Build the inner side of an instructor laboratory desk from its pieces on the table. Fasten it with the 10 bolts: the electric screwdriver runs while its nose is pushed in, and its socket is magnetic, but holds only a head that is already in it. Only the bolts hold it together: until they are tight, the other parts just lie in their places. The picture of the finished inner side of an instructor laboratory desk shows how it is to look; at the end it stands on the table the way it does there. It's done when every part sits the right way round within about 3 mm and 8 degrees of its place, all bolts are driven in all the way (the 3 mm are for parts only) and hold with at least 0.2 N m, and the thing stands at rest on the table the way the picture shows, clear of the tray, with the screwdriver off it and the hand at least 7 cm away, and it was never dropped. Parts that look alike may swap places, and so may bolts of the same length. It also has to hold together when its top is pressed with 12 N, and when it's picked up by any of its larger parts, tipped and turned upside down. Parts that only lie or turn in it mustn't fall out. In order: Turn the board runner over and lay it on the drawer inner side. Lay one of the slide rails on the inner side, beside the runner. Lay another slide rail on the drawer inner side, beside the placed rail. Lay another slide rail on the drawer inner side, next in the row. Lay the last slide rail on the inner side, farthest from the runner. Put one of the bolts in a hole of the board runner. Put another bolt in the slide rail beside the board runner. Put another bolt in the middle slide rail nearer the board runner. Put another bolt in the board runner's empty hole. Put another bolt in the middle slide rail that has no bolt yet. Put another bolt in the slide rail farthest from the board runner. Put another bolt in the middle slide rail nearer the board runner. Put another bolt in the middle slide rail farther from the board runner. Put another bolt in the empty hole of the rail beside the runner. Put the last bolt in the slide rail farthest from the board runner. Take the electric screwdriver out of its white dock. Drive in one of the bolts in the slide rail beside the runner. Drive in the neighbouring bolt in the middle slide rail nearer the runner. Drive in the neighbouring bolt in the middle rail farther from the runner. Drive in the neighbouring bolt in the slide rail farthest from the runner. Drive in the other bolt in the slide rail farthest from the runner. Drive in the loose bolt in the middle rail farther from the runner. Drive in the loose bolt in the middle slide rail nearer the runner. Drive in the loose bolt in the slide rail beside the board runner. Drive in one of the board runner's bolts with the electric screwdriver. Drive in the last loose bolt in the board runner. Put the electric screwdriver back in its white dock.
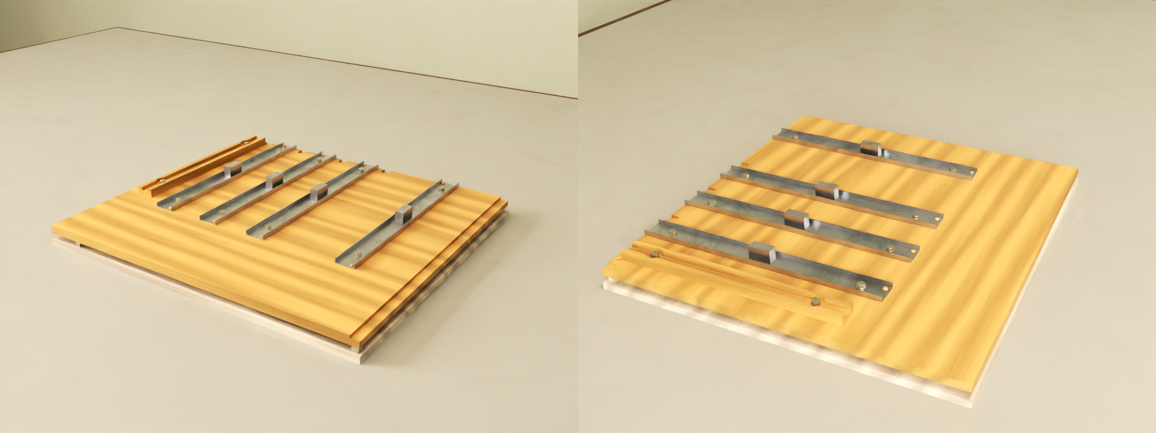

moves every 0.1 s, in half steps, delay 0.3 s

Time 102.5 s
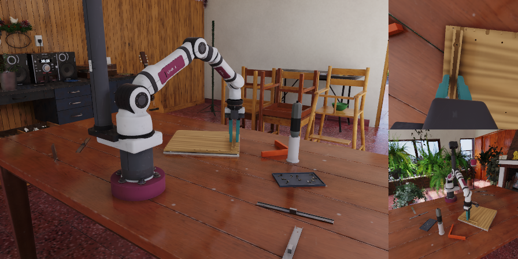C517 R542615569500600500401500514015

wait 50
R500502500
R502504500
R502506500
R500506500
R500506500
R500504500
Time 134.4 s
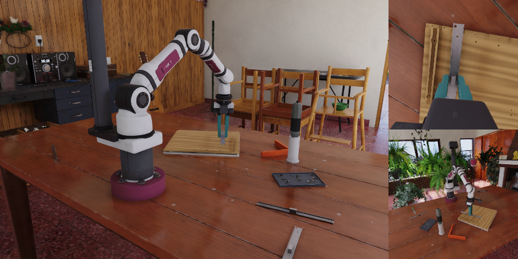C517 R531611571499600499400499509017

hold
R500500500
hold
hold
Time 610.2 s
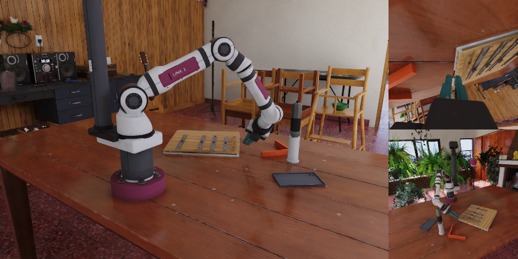C517 R551610553480561577410457511006

R462496600527500456500
R465500591521500457500
R475506570514502466500
R483514544507502479500
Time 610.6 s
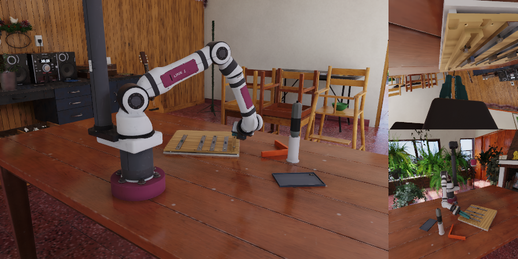C517 R543608575490542590402479499006

R491522521503500490500
R493524507501500496500
hold
hold
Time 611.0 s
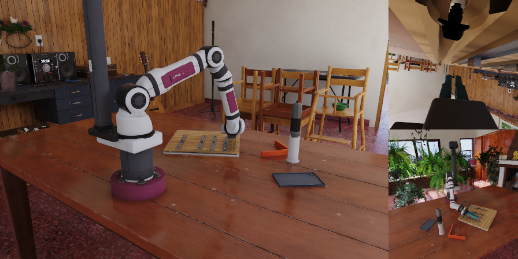C517 R537609590499534594400504498006

R500502500
hold
hold
hold
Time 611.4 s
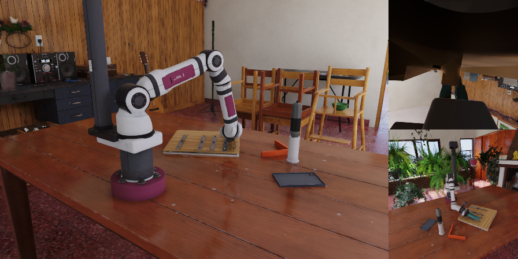C517 R536612591500533594400505498006

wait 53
R498502502
R498506502
R498508500
hold
R498502500
hold
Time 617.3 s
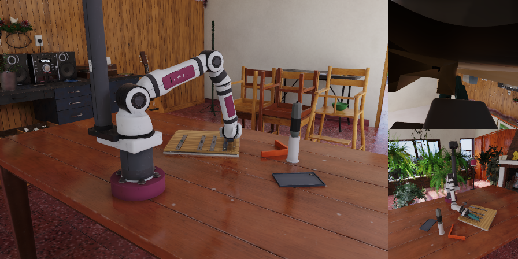C517 R536613592500533594400505498006

hold
hold
hold
hold
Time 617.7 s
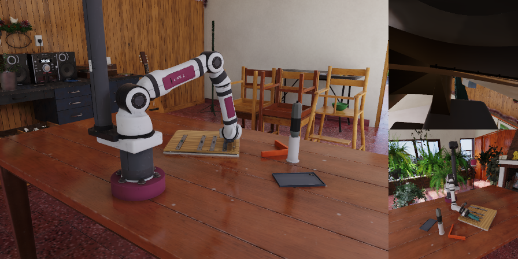C517 R536613592500533594400506498006

hold
hold
hold
hold
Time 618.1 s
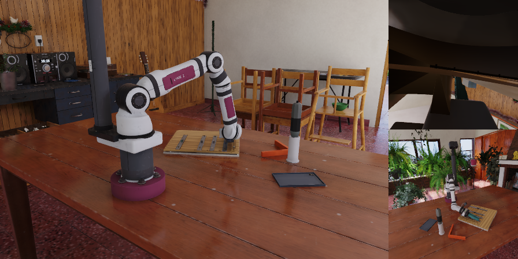C517 R536613592500533594400506498006

hold
hold
hold
hold
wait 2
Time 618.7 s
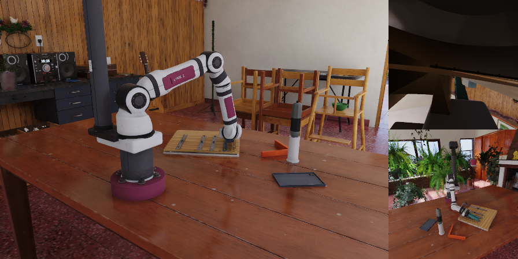C517 R536613592500533594400506498006

hold
hold
hold
hold
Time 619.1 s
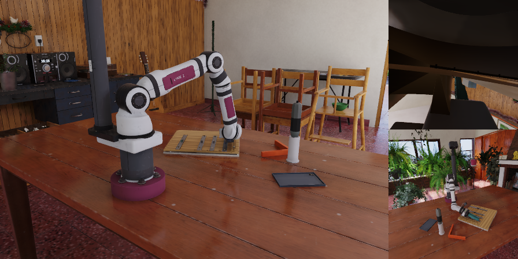C517 R536613592500533594400506498006

hold
hold
hold
hold
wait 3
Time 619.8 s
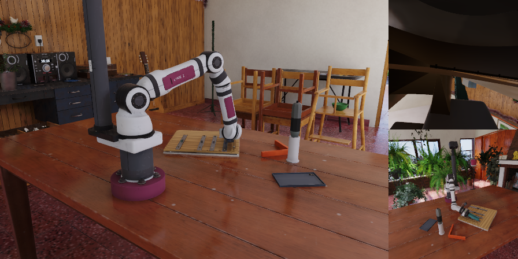C517 R536613592500533594400506498006

hold
hold
hold
hold
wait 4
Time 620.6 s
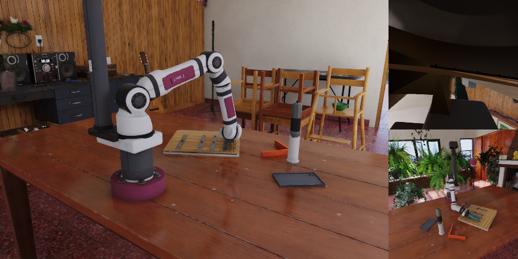C517 R536613592500533594400506498006

hold
hold
hold
hold
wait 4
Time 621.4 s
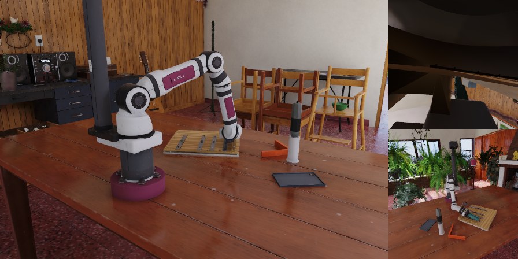C517 R536613592500533594400506498006

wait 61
R498502500
R498504500
R498504500
R498502500500500500515
R498502500500500500510
hold
hold
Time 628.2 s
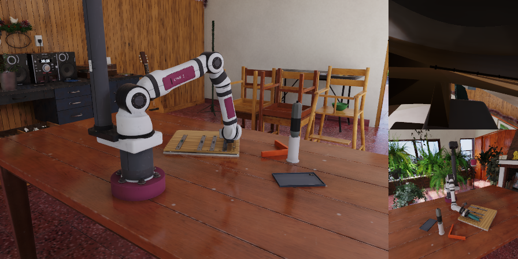C517 R536614592500533594400506498006

R500498500
R501486496500498498500
R503470492498496498500
R515468472491488493500
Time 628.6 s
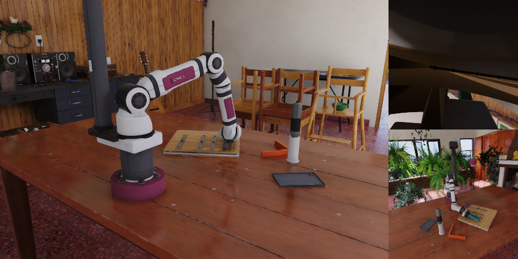C517 R535614592500533594400506498016

R529476444484478484500
R540488420479472474500
R547496407476468471500
R550502403476466469500
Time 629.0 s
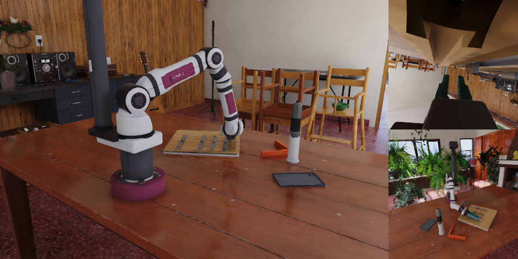C517 R537609589498536593400508494016

R552506401478468469500
R554508400480468468500
R556508404478470471500
R557506406477472475500
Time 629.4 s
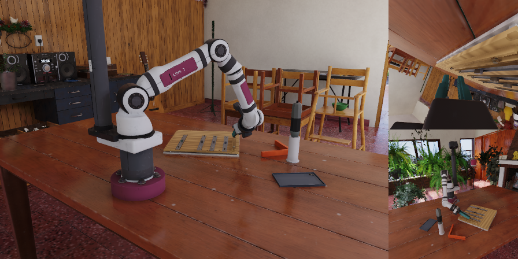C517 R546608571487552585408525470016

R555506408477472479500
R552506413475472479500
R548504417471472481500
R547500422467472482500
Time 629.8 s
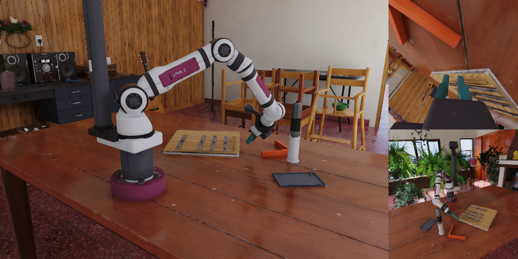C517 R557609550482567572423537447016

R549500421465472482500
R551504423465470480500
R555506423465470478500
R555506425467468476500
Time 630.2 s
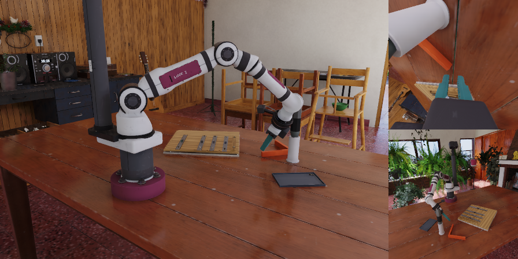C517 R568609532479582554442534426016

R555506425466468474500
R555506427468466472500
R558504430472464469500
R554500435476466469500
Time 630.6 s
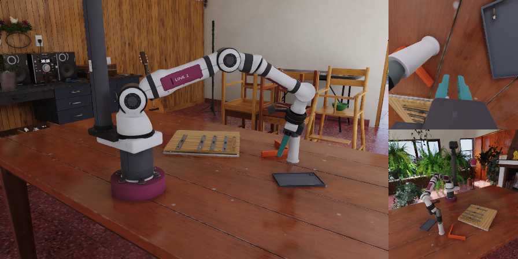C517 R579610516483594528464521409016

R549498441478468469500
R535508459485476478500
R520518479492488487500
R509518491
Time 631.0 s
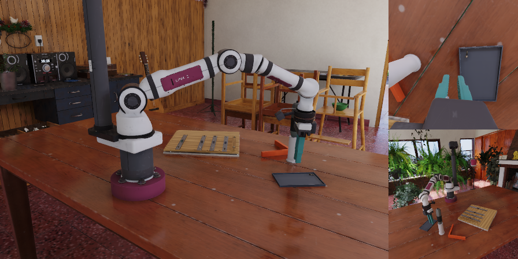C517 R590611501499600507491507401016

hold
hold
hold
hold
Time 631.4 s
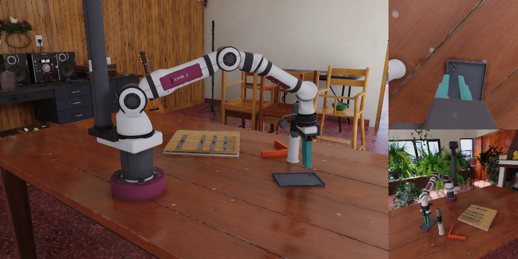C517 R595613495510600501503500400016

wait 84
R502502500502498500494
R506510499508498503500
R510518501515500506500
R510524501517500508500
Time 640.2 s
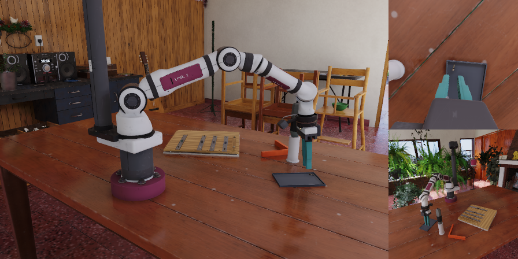C517 R595614495510599500503500400016

R508526501515498506500
R506524501510498503500
R504518499
R502512500
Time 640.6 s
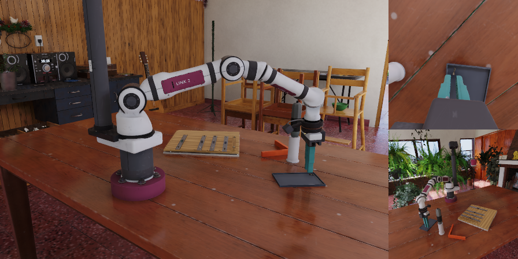C517 R597618495505599510503510401010

R500506500
hold
hold
R500502500500500500490
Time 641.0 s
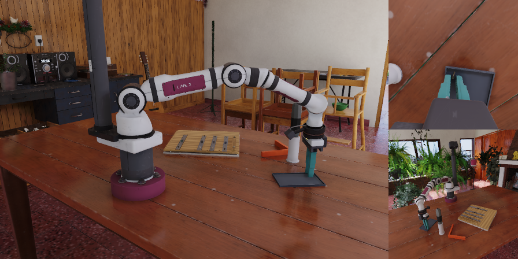C517 R598621495505599514504513401010

hold
hold
hold
hold
hold
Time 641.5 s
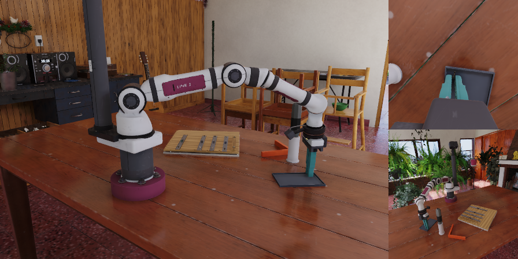C517 R598621495505599514504513401006

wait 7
R498502496
R499500492500500502514
R499500492500500502505
hold
hold
R500500500498502498500
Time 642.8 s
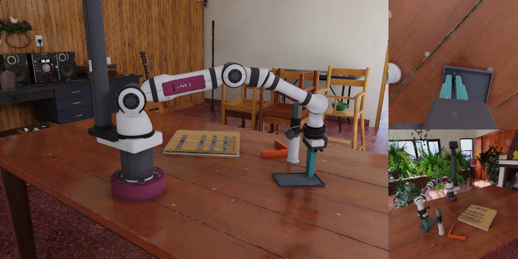C517 R598621494504599514504514401010

R498498500491506495500
R498498500485508494500
R498498500481508494500
R498500500483508494500
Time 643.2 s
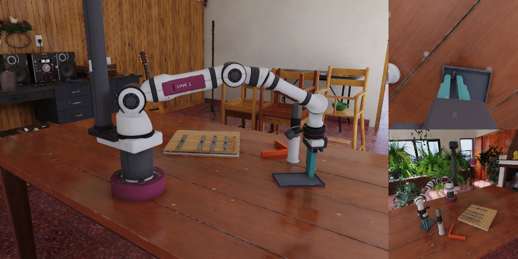C517 R598621494505599512503512401011

R498500500489506495500
hold
hold
hold
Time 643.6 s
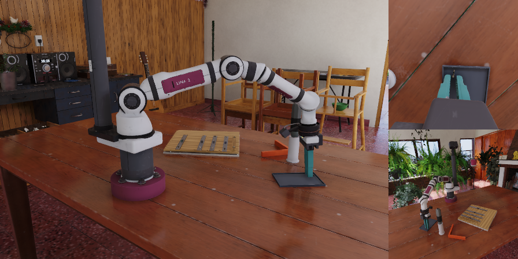C517 R597621494510600501497502400011

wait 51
R500500500500502500500
R500502502500508500500
R498504502500512500500
R498506500
